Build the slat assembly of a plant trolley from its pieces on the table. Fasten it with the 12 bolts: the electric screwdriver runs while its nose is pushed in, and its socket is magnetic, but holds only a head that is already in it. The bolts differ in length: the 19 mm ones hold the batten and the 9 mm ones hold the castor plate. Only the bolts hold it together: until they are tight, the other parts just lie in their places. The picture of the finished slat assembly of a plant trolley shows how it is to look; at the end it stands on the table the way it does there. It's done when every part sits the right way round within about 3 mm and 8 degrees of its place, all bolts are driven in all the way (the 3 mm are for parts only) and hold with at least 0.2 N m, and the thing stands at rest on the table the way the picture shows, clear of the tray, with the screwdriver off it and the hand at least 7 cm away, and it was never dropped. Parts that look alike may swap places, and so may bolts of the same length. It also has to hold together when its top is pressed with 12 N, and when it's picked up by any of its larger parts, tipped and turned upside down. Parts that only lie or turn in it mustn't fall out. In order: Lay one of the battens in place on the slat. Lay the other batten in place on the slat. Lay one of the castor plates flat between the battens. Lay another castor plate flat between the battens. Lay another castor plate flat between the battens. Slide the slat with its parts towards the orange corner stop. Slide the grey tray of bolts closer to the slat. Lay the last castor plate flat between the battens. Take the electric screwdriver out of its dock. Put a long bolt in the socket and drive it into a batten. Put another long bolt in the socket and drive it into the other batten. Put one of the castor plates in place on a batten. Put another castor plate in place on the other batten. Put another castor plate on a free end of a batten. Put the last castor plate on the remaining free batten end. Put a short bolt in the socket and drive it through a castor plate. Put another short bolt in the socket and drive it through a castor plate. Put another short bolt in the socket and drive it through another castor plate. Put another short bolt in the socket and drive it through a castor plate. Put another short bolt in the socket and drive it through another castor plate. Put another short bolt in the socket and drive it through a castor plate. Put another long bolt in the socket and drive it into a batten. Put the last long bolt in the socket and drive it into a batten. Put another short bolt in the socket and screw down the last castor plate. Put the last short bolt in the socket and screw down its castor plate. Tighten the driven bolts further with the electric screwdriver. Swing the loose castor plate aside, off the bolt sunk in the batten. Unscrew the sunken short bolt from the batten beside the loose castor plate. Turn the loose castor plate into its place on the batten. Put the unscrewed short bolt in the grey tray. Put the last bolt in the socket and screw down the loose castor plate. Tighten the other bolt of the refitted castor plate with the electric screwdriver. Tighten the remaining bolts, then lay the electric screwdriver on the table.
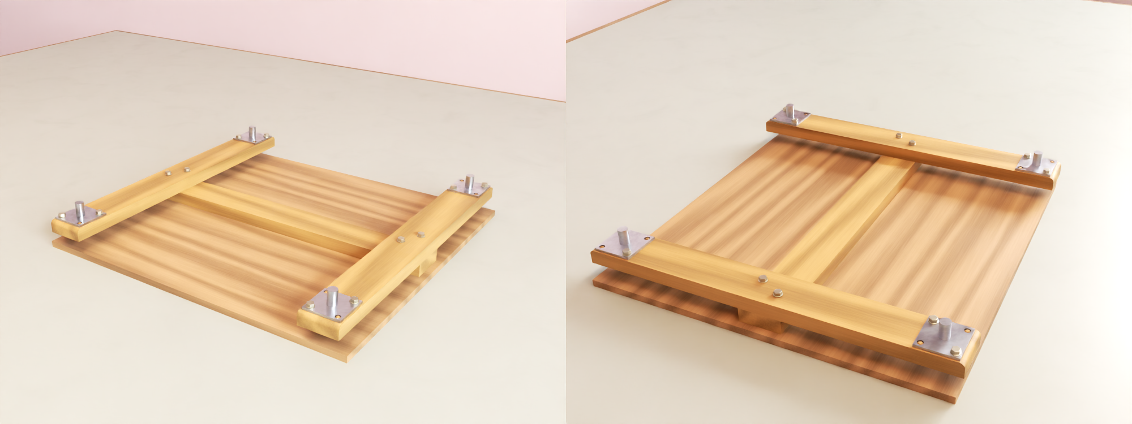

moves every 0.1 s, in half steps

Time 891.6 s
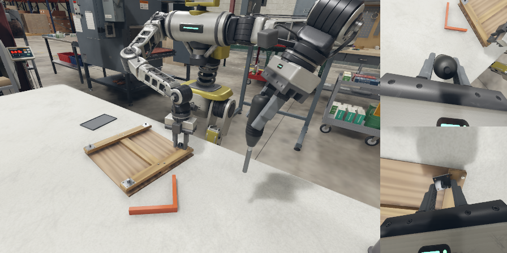C530 R496615410500600500593500463031e445542457 L535549340458591501502499600035e602508396

hold
hold
hold
hold
hold
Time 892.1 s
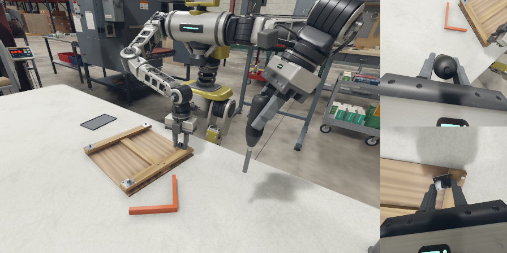C530 R496615410500600500593500463031e445542457 L535549340458591501502499600035e602508396

R498498499500500500515
R498498499500500500507
hold
R501500503
hold
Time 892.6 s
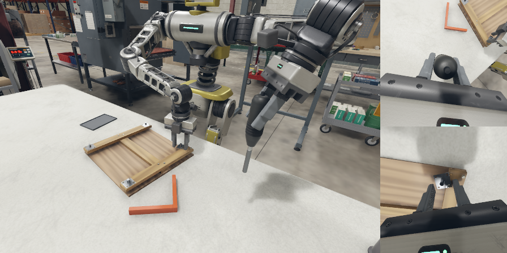C530 R496615410500600500593500463038e445542457 L535549340458591501502499600035e602508396

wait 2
R500496500
R500490500
R500482500
R502476501500502500494
R507476500500516500500
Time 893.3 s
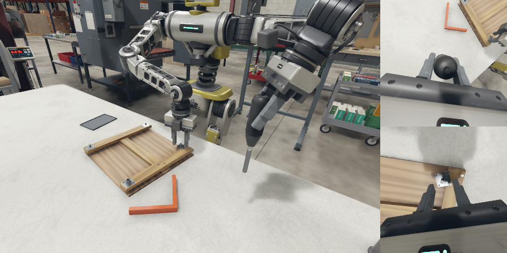C530 R496612410500600500593500462032e444541457 L535549340458591501502499600035e602508396

R514484500500534500494e508492495
R523492498500550500500
R527498498500562500493
R530500497500568500500
R528498496500570500495
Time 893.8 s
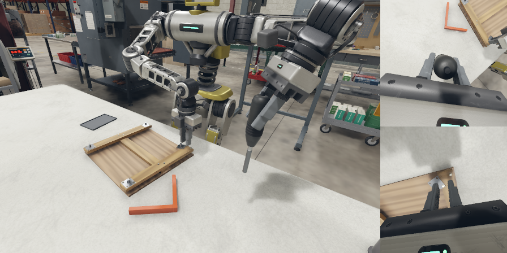C530 R502610409500600500566500425019e449541456 L535549340458591501502499600035e602507396

R527500498500564500500
R523504498500556500500
R517506499500540500500
R507510500500520500500
R502508501
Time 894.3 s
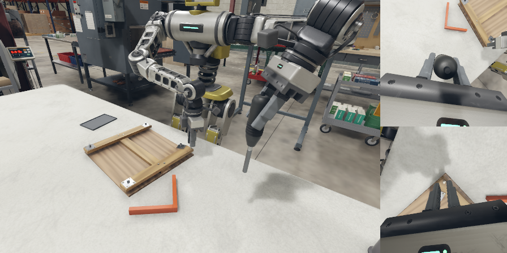C530 R507611408500600500528500404014e454544456 L535549340458591501502499600035e602507396

hold
R500502500
hold
hold
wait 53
R500502500
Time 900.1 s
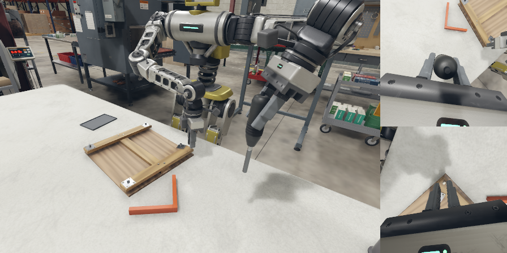C530 R507611408501600500529500404014e454545456 L535549340458591501502499600035e602507396

R500504500500500500503
R500508500
R500512500500500500496
R500512500
R500508500
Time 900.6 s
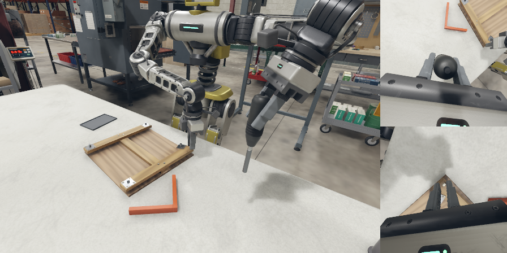C530 R507613408500600500529500404014e455546457 L535549340458591501502499600035e602507396

R498504499
R500504500
R500504500
R501502498
hold
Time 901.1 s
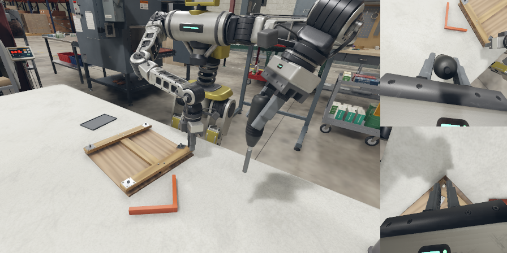C530 R507615408500600500529500404014e455546457 L535549340458591501502499600035e602507396

hold
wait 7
R500500500500500500496
hold
R500500500500500500497
hold
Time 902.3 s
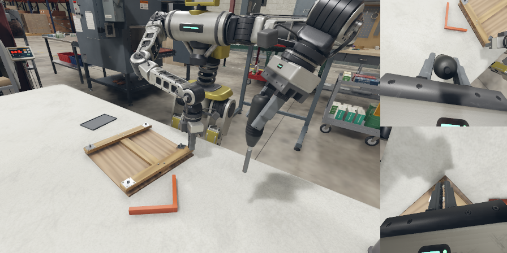C530 R507615408500600500529500404006e455546457 L535549340458591501502499600035e602507396

R500500500499500502497
hold
R500500500
hold
hold
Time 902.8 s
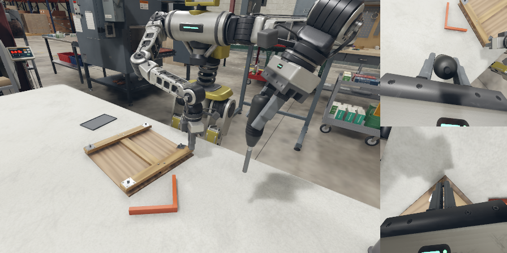C530 R507615408500600500529500404005e456546457 L535549340458591501502499600035e602507396

R500500500501500498504
hold
hold
hold
hold
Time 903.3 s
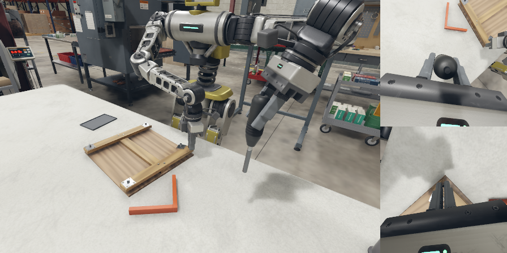C530 R507615408500600501529500404005e455546457 L535549340458591501502499600035e602507396

hold
hold
hold
hold
hold
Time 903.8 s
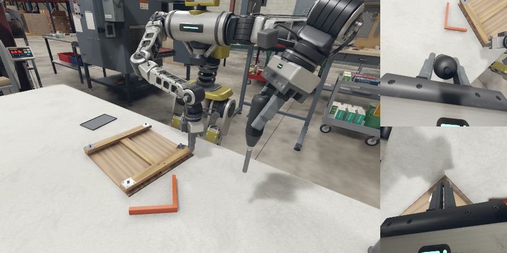C530 R507615408500600501529500404005e455546457 L535549340458591501502499600035e602507396

hold
hold
hold
hold
R500500500499496502500
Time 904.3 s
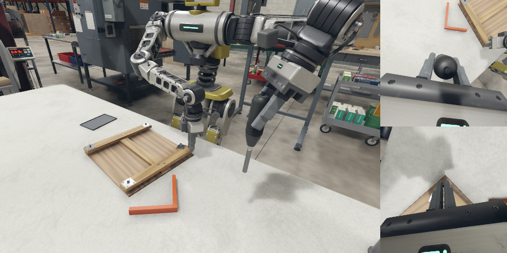C530 R507615408500600501529500404005e455546457 L535549340458591501502499600035e602507396

R500500500500484500500
R500500500500474500500
R500500500498470499500
R500500500498468499500
R500500500500468500500
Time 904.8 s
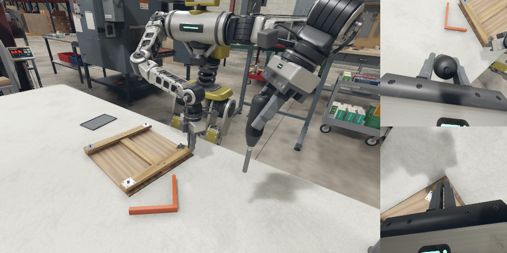C530 R507615408500600500549500413005e455545456 L535549340458591501502499600035e602507396

R500500500500470500500
R500500500500470500500
R500500500500468500500
R500500500500468500500
R500500500500468500500
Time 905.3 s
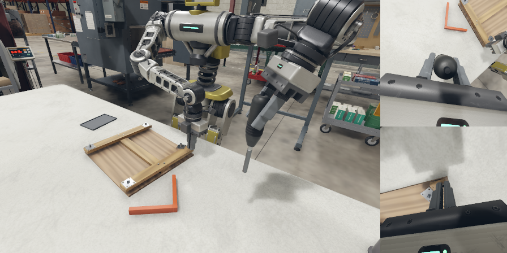C530 R507615408500600500572500430005e455544456 L535549340458591501502499600035e602507396

R500500500500470500500
R500500500500470500500
R499500502500468500500
R499500502500468500500
R500500500500470500500
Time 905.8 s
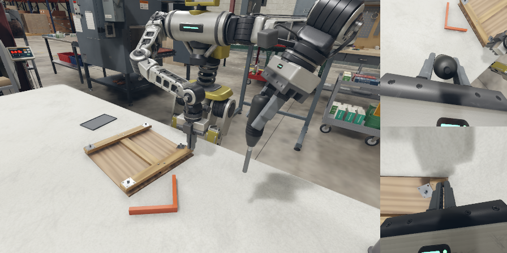C530 R507615408500600500589500454005e455543455 L535549340458591501502499600035e602507396

R500500500500470500500
R500500500500468500500
R500500500500472500500
R500500500500484500500
hold
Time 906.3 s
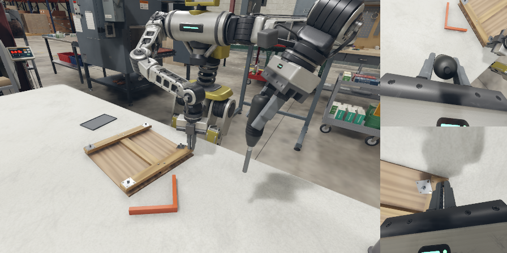C530 R507615408500600500597500476005e455543455 L535549340458591501502499600035e602507396

hold
hold
R499500502498496499500
R499500502498472499500
R500500500500450500500
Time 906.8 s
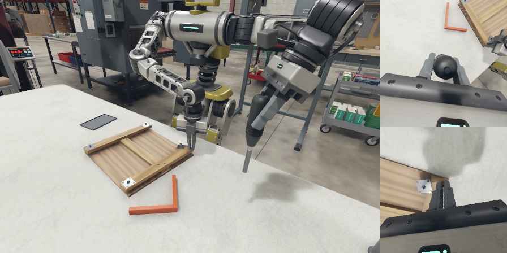C530 R507615408500600499599499485005e454542455 L535549340458591501502499600035e602507396

R500500500502438501500
R500500500500436500500
R500500500500438500500
R500500500500444500500
R500500500500466500500
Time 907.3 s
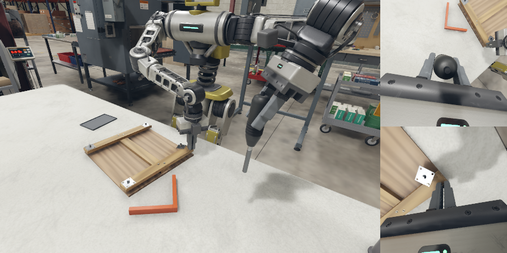C530 R507615408500600500594500535005e455541454 L535549340458591501502499600035e602507396

hold
R499500502500498500500
hold
R500500500500500500514
R500500500500502500507
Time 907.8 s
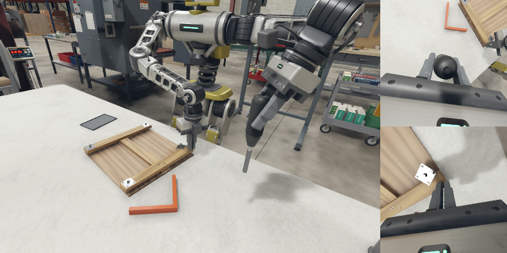C530 R507615408500600500589500545017e455541454 L535549340458591501502499600035e602507396

hold
R500500500500500500500
hold
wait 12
R500500500500502500500
R502500501500524500500
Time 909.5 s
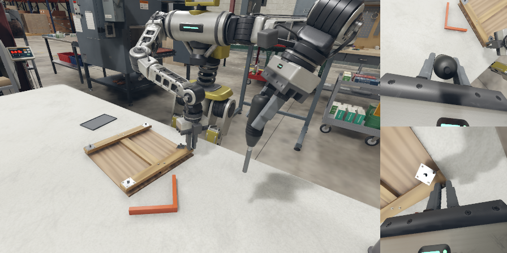C530 R507615408500600500590500544012e455541454 L535549340458591501502499600035e602507396

R502500501500548500500
R499500502500560500500
R499500502500562500500
R500498500500564500500
R500500500500564500500
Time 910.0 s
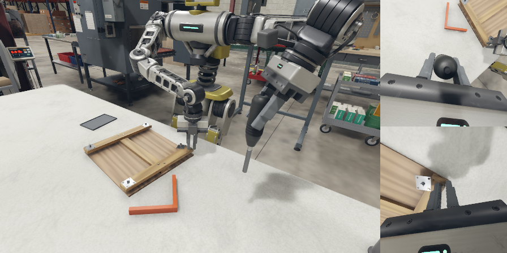C530 R507615408500600500600500494012e455543455 L535549340458591501502499600035e602507396

R498500499500562500500
R498500499500562500500
R500500500500564500500
R499500502500564500500
R499500502502562501500
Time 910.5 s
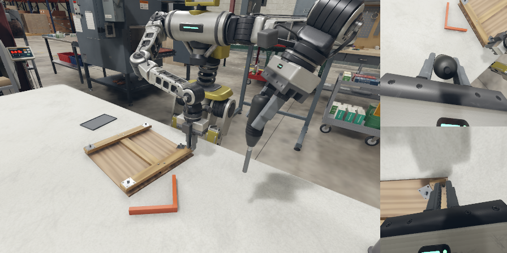C530 R507615408501600500580499440012e455546457 L535549340458591501502499600035e602507396

R500500500502562501500
R502500501500562500500
R502500501499564502500
R500500500500564500500
R500500500500562500500
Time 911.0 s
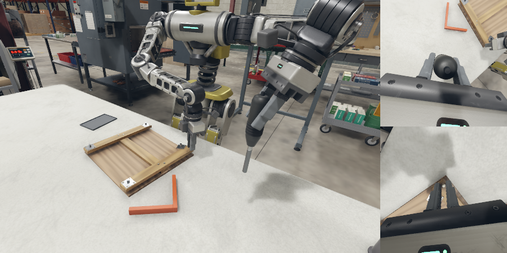C530 R507615408500600500539500408012e456549458 L535549340458591501502499600035e602507396

R498500499500562500500
R500500500500562500500
R500500500500564500500
R500498500500564500500
R502500501500562500500
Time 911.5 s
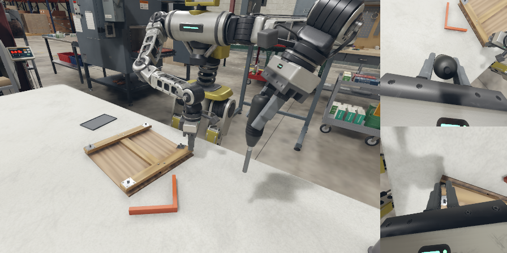C530 R507615408501600500476500403012e457552460 L535549340458591501502499600035e602507396

R501500503500562500500
R500500500500562500500
R500500500502564501500
R500500500502564501500
R502500501499562502500
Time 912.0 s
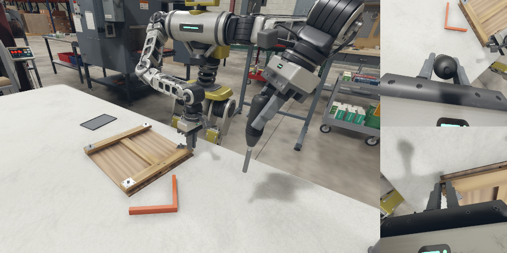C530 R507615408501600500427501432012e459555462 L535549340458591501502499600035e602507396

R500500500499560502500
R500500500500540500500
hold
hold
hold
hold
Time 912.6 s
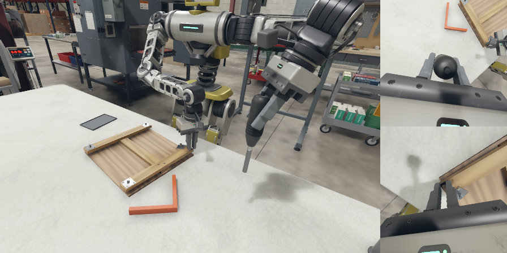C530 R507615408500600500410500456012e460557463 L535549340458591501502499600035e602507396

hold
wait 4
R500500500500500500497
R500500500500500500497
R500498500500500500497
hold
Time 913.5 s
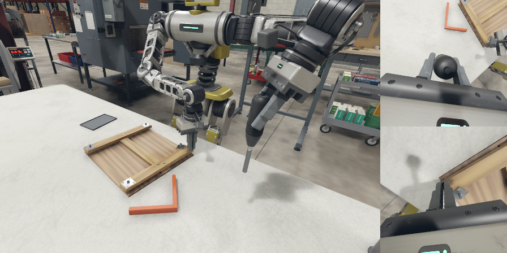C530 R507615408500600500410500455005e460557463 L535549340458591501502499600035e602507396

hold
hold
hold
hold
hold
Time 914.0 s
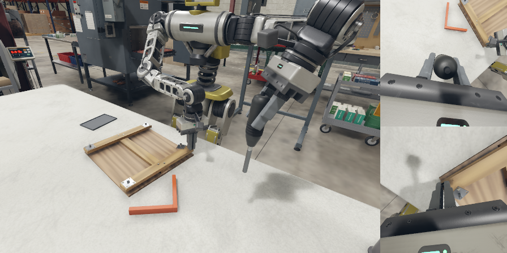C530 R507615408500600500410500455005e460557463 L535549340458591501502499600035e602507396

hold
hold
R499500502
hold
hold
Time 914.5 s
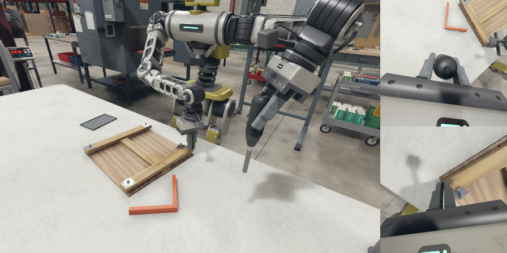C530 R507615408500600500410500455005e460557463 L535549340458591501502499600035e602507396

hold
R500500500
hold
hold
hold
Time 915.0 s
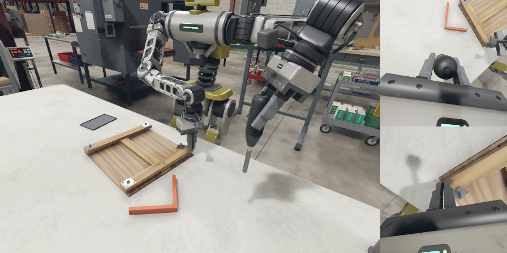C530 R507615408500600500410500455005e460557463 L535549340458591501502499600035e602507396

hold
hold
hold
hold
hold
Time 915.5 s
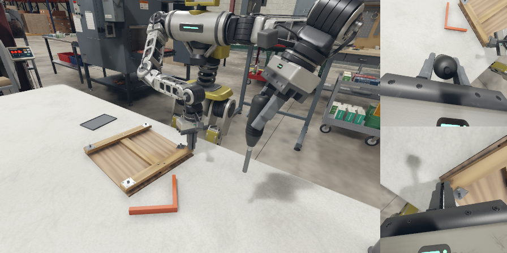C530 R507615408500600500410500455005e460557463 L535549340458591501502499600035e602507396

hold
hold
hold
R500500500500476500500
R500500500500444500500
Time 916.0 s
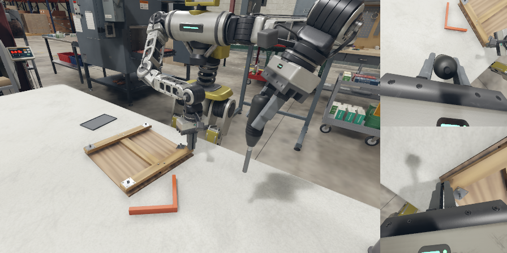C530 R507615408500600500413500450005e460557463 L535549340458591501502499600035e602507396

R499500502498424499500
R499500502498420499500
R499500502500420500500
R500500500502420501500
R500500500500418500500
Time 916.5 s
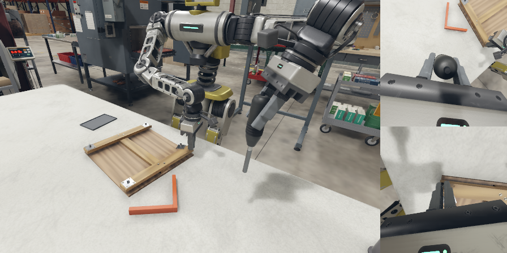C530 R507615408501600500468500405005e458553461 L535549340458591501502499600035e602507396

R500500500500418500500
R500500500500418500500
R500500500500418500500
R499500502498420499500
R499500502498420499500
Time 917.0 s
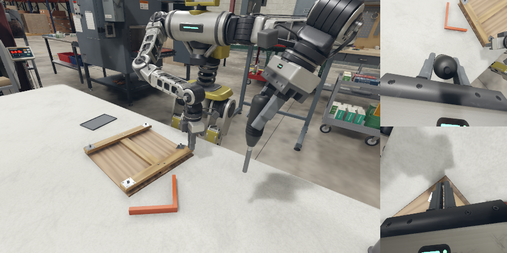C530 R507615408500600500541500409005e456550459 L535549340458591501502499600035e602507396

R500500500500418500500
R500500500500418500500
R500500500500420500500
R500500500500420500500
R500500500500418500500
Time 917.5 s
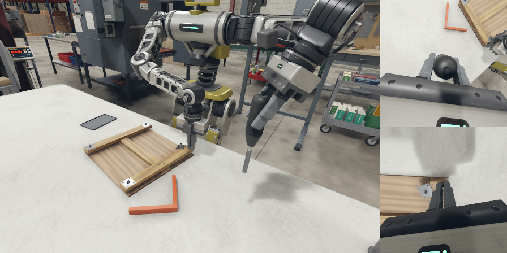C530 R507615408500600501592500461005e456547457 L535549340458591501502499600035e602507396

R500500500500418500500
R500500500498418499500
R500500500498418499500
R500500500500420500500
R500500500500444500500
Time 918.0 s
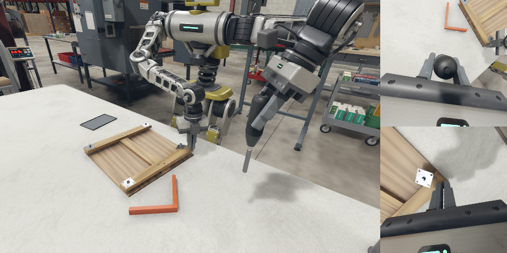C530 R507615408500600500596500527005e455544456 L535549340458591501502499600035e602507396

R500500500500474500500
hold
hold
R500500500500500500514
R500500500500500500507
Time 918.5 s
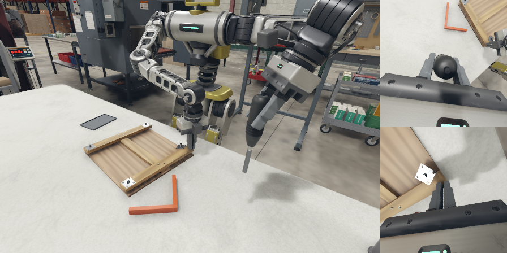C530 R507615408500600500589500545010e455544456 L535549340458591501502499600035e602507396

hold
hold
hold
hold
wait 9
R500500500500514500500
